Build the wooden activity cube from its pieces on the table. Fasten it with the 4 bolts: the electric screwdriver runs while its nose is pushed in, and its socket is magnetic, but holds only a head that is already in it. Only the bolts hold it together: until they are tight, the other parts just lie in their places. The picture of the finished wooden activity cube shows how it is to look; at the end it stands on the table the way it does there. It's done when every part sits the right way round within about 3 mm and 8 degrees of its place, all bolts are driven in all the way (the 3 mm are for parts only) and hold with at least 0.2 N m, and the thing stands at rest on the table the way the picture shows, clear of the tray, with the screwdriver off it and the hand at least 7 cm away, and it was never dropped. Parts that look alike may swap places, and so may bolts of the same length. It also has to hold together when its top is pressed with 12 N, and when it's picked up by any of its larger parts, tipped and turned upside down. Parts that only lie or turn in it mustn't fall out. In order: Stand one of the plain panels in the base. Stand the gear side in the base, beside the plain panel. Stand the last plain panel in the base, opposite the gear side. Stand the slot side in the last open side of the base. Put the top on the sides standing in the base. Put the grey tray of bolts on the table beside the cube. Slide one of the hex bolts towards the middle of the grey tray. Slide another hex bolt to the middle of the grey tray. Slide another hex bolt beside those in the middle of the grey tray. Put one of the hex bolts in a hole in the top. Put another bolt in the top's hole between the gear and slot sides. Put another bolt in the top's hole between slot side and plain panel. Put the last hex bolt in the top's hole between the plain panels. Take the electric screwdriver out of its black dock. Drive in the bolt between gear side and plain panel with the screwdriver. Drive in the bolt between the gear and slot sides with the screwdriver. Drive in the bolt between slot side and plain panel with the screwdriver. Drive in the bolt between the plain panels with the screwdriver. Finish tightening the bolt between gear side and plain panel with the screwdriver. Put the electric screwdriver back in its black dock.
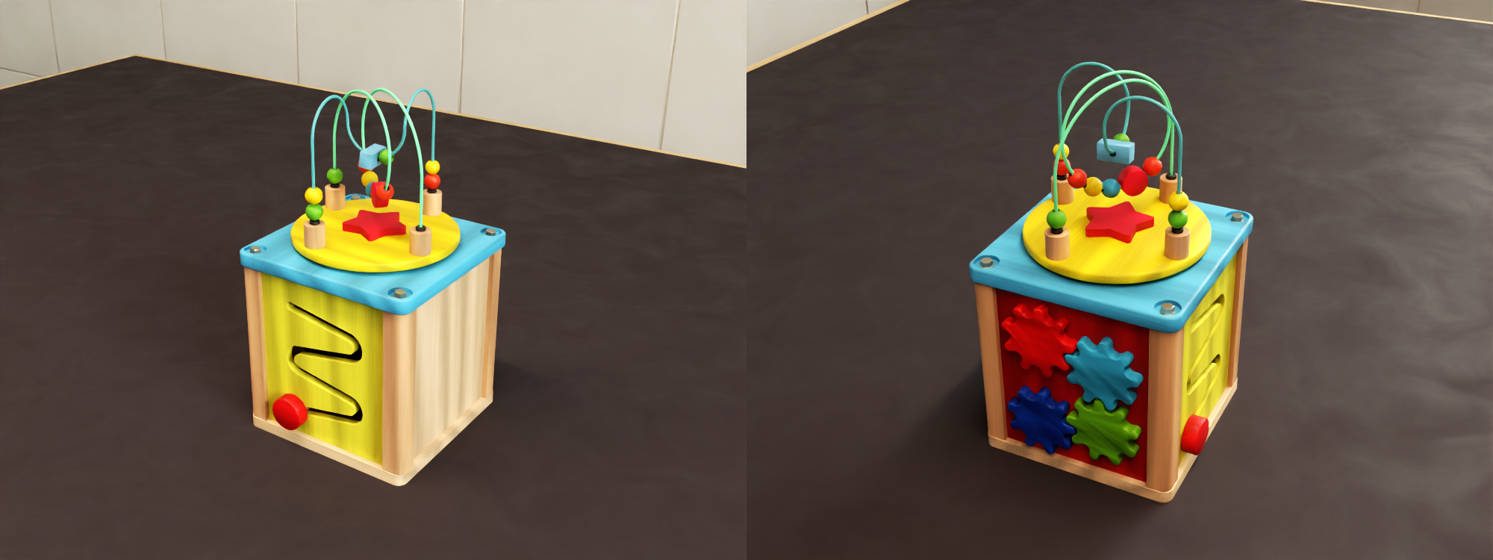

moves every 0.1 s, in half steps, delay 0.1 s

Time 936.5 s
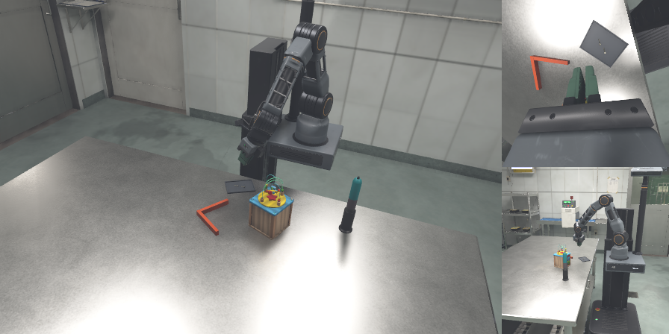C533 R503678537469594511562511578006e556575583

R539472457475512471500
R540476456475512471500
R539480457477512470500
R538482458475510468500
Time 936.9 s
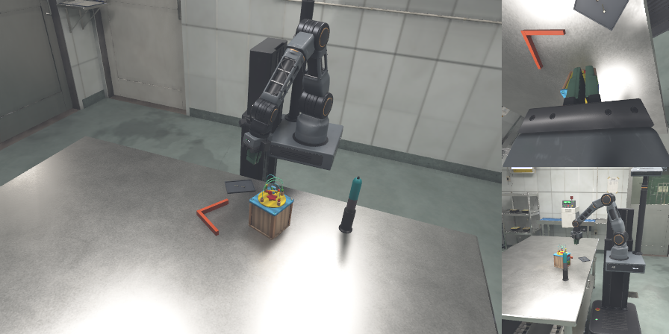C533 R511673528489599496571511570006e558574586

R538488461474510470500
R535496464475512471500
R532502467475512471500
R528510468477512470500
